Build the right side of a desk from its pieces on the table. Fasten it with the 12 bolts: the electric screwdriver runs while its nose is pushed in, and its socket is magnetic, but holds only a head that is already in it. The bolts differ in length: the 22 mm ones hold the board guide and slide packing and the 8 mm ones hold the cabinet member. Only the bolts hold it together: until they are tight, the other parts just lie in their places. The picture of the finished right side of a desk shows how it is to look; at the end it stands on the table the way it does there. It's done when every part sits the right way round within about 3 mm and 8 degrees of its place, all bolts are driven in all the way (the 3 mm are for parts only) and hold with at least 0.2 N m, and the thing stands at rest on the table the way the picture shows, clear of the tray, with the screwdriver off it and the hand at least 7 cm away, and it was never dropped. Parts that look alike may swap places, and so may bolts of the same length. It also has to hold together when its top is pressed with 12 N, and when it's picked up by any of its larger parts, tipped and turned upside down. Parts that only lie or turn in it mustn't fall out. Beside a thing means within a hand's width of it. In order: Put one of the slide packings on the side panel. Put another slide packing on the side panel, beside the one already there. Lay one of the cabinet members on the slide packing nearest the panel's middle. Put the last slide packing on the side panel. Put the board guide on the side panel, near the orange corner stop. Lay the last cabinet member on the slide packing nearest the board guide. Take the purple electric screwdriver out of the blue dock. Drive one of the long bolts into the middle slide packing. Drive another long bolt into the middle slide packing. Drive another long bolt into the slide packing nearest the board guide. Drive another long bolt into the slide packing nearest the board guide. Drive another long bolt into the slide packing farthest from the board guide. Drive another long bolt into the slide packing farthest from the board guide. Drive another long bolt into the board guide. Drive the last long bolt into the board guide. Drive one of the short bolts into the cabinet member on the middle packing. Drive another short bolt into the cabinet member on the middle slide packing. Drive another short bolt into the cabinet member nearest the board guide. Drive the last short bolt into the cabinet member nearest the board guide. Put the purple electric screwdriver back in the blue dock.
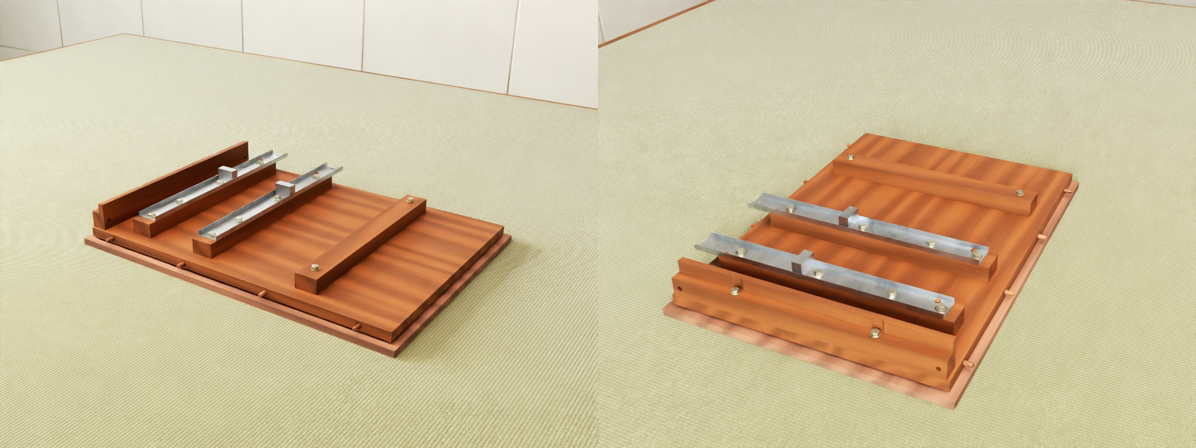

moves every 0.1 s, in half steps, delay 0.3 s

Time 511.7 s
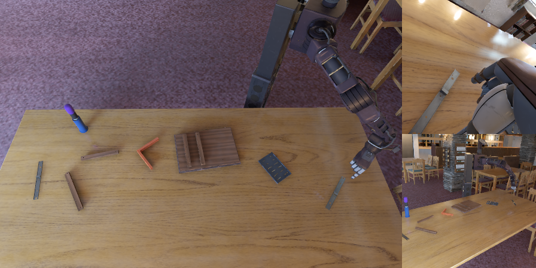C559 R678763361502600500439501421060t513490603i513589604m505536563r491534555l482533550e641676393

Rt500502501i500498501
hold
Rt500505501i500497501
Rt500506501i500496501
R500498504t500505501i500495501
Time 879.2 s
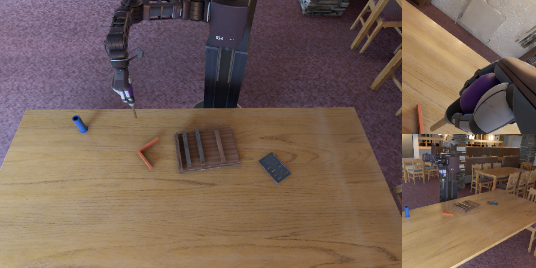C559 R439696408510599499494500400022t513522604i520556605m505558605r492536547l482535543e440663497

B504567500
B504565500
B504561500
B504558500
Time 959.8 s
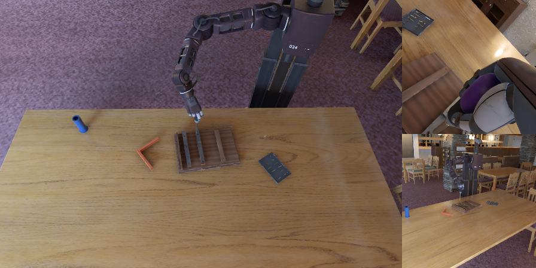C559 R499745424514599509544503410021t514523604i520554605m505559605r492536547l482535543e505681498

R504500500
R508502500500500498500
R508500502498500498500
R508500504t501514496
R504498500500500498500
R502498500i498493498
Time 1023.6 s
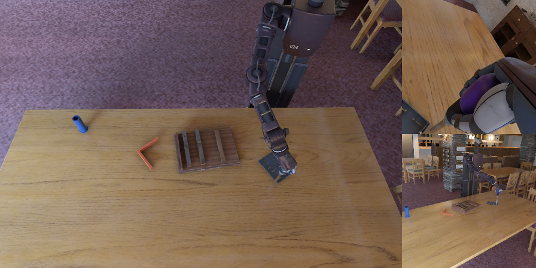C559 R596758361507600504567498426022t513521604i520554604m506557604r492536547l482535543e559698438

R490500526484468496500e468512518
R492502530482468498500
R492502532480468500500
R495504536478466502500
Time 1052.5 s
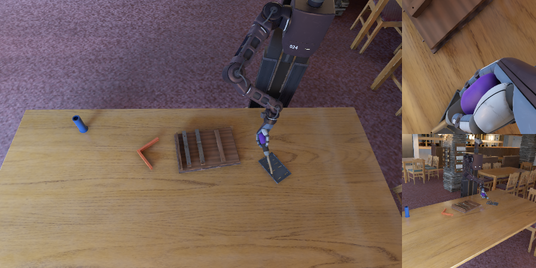C559 R582778400510536407454585528022t513522604i520555604m505558604r492536547l482535543e539707453

hold
hold
Rt502514496
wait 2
R500498502500500498500
R502496500502502496500
R502490500506506490500
R504484498512510484500
R500482498516514476500
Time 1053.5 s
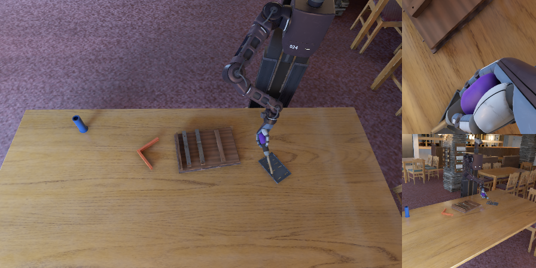C559 R582778400510536407455585528022t513522604i520555604m505558604r492536547l482535543e539707453

R504480496518518472500
R502478496518518470500t501514496
R502478496518518472500i499493498
R500478496518518472500
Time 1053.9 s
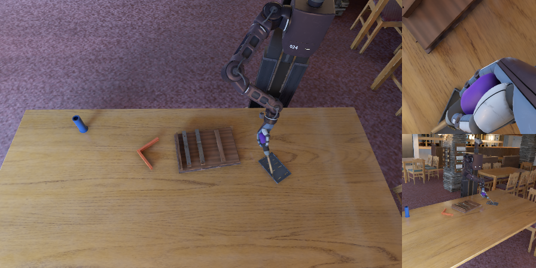C559 R582775400508544410471587540022t513522604i520555604m505558604r492536547l482535543e536703453

R502478496518520472500
R504478496518522472500
R506480498518522472500
R504478496518522472500
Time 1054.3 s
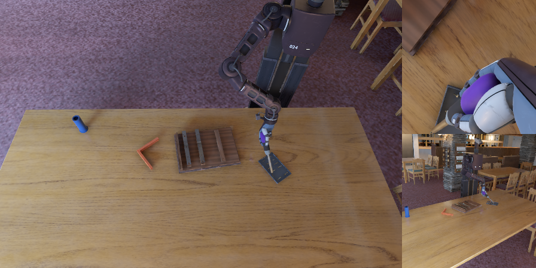C559 R582772399506552415491585551022t513522604i520555604m505558604r492536547l482535543e533700454

R504478496518524472500
R502478496518524472500
R504478494518524474500
R504478494518524474500
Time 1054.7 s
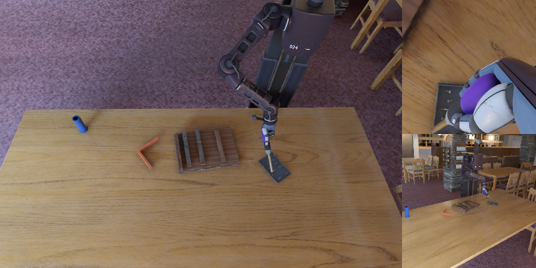C559 R582768398505561421516578561022t513522604i520555604m505558604r492536547l482535543e531697455

R506480494518526474500
R504480494518526474500
R504478494518526476500
R502480496516526476500t500514496
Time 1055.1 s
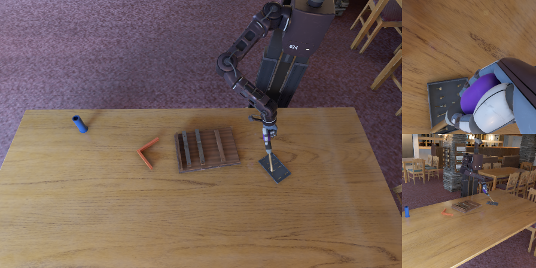C559 R583765397504570429539565565022t513522604i520555604m505558604r492536547l482535543e530697456

R504482496516526478500
R506482494516526478500
R506480494516528478500
R508482496516530478500
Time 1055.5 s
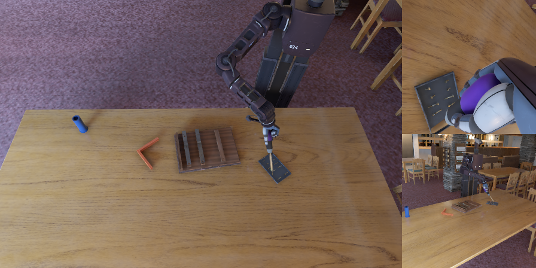C559 R583761396504577437561548563022t514522604i520555604m505558604r492536547l482535543e529697457

R504480494516530478500
R504480494516530478500e498498502
R504480494516530478500
R506480492516530480500
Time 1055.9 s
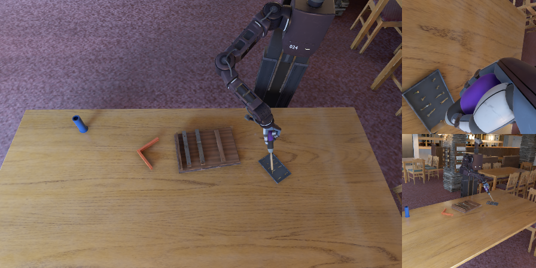C559 R584758395505583445578531554022t514522604i520555604m505558604r492536547l482535543e529698458

R504480490518530480500
R506478490518532482500
R508478490518532484500
R508476488520532486500t499514496
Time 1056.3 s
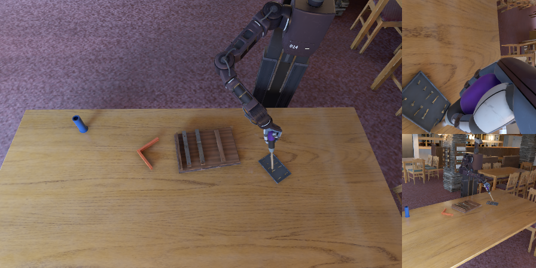C559 R584755393507588453591513539022t514522604i520555604m505558604r492536547l482535543e528698458

R508474486520532486500
R506474486520532486500
R506476484520530488500
R508476484520532490500
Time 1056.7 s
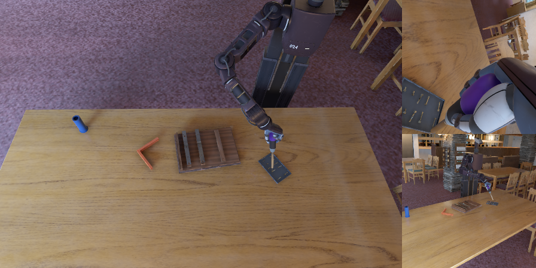C559 R585751391508593464598498519022t513522604i520554604m505558604r492536547l482535543e529698457

R508476484520532490500e504482486
R510476484520534492500
R508474482520536492500
R510476482520536494500i499494498
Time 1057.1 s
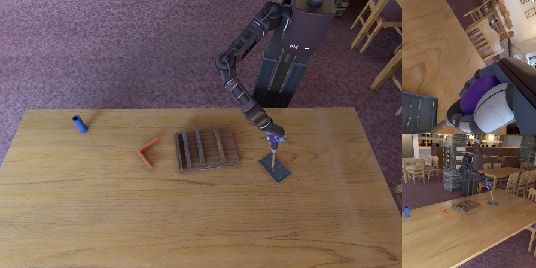C559 R586747388510596475599489496022t513522604i520554604m505558604r492536547l482535543e530696456

R508478480520536494500t500514496
R508478480520536494500
R508480482518536496500
R510480482518536498500
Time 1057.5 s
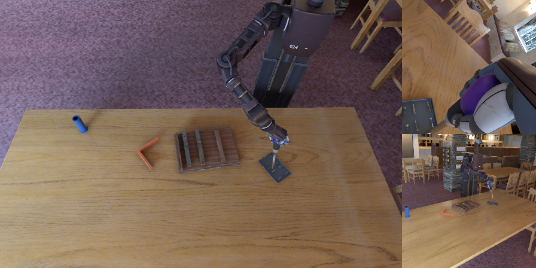C559 R588743384510599487595486471022t513522604i519554604m505557604r492536547l482535543e531692453

R508482482518536498500
R510480480518538500500e512468482
R510482482518538502500
R504484484516536502500
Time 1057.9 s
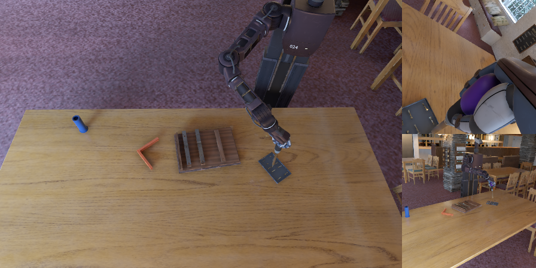C559 R589740381511599497584489448022t513521604i519554604m505557604r492536547l482535543e532688450

R496486486514534502500
R472488488512532500500
R448492495510532500500
R424496501506530502500e466484525
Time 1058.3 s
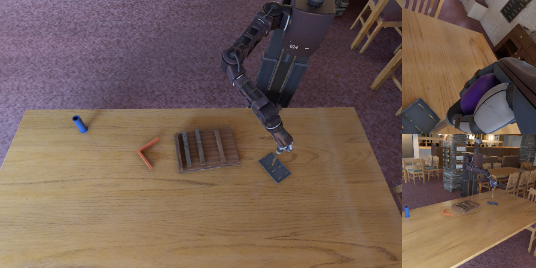C559 R589737377512599506569497428022t513521604i519554604m505557604r492536547l482535543e535683447

R410498509502528502500
R398498512500528500500
R394496514500526500500
R394498514500526502500e461492545
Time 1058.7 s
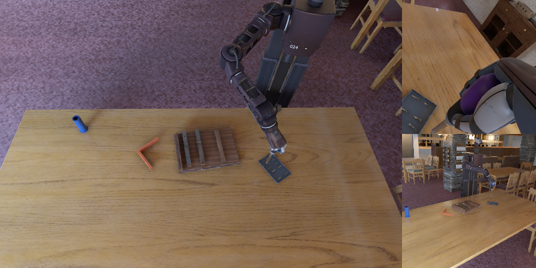C559 R578736376513599510552501415022t513521604i519554604m505557604r492536547l482535543e529680451

R392498514500526502500t501514496
R390498512500528500500
R392498514500526500500
R392500514500526502500e477498534
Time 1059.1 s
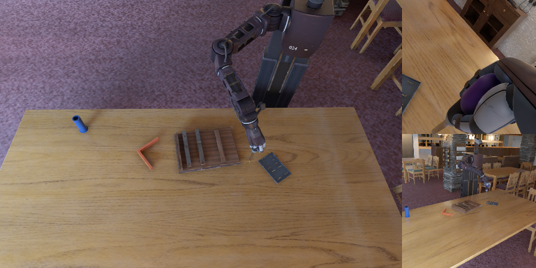C559 R557736378514599507536501407022t513521604i519554604m505557604r492536547l482535543e521679460

R392498514500526502500
R394498512500526500500
R398498514500526500500
R408504511500524502500
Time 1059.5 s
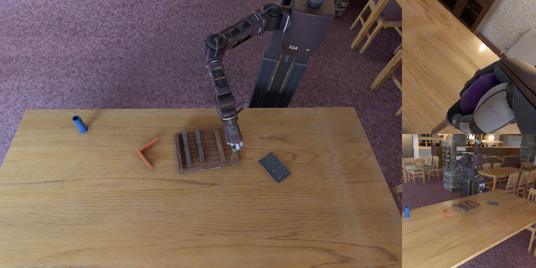C559 R532737380516599504516501401022t513521604i519554604m505557604r492536547l482535543e516680467

R412514511500522502500e498506506
R432528509500518502500
R450536507500514502500
R476536504
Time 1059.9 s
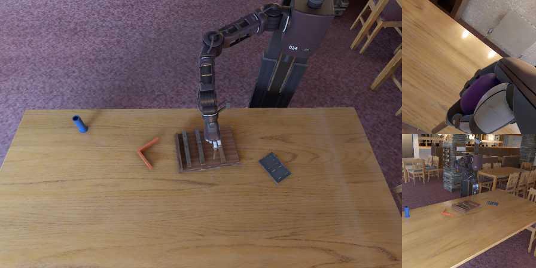C559 R513738382516599502500502400022t513521604i519554604m505557604r492536547l482535543e515681470

R492530502
R500518502
hold
hold
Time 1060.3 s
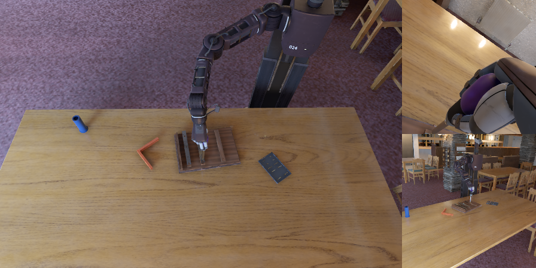C559 R506745383516599501494502400022t513521604i519554604m505557604r492536547l482535543e516685469

hold
hold
hold
hold
hold
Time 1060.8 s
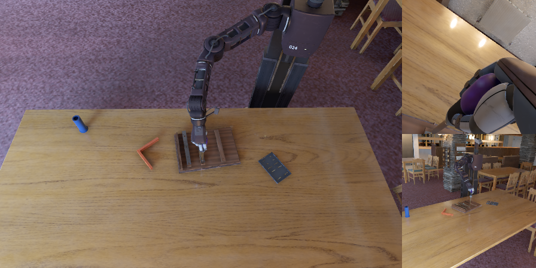C559 R506747383516599501494502400022t513521604i519554604m505557604r492536547l482535543e516686468

hold
hold
hold
hold
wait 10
